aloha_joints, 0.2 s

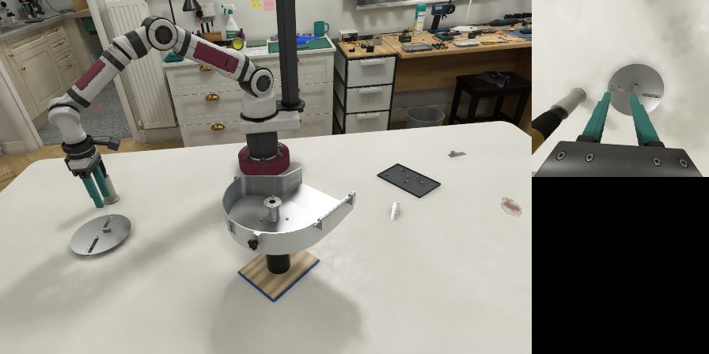R joints 58 49 73 -21 68 13, 261 -424 98, -3 -1 -100, 100 3 -3, 36. Camera 993 50 613, -83 -4 -56, 1 100 -9
[1.005, 0.854, 1.278, -0.358, 1.193, 0.226, 0.45]

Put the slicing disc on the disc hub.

[0.963, 0.946, 1.187, -0.344, 1.194, 0.278, 0.45]
